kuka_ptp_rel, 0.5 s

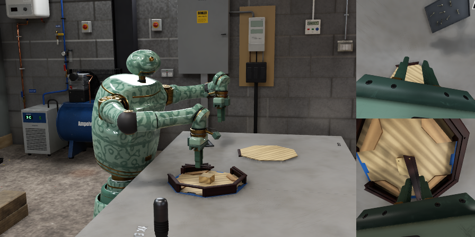R joints 105 45 -88 98 125 -111 82, 557 -229 847, -1 0 -100, 13 -99 0, 21. L joints 101 67 -67 124 149 -135 -72, 439 299 931, 0 0 -100, 1 100 0, 33. Torso joints 180. Base. Camera 1293 -1760 1373, -47 86 -19, 88 47 -2

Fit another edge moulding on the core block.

R: PTP_REL {A1 1.94, A2 -16.91, A3 -2.86, A4 -8.87, A5 -0.19, A6 2.22, A7 11.54}
R: GRIP(16.9)
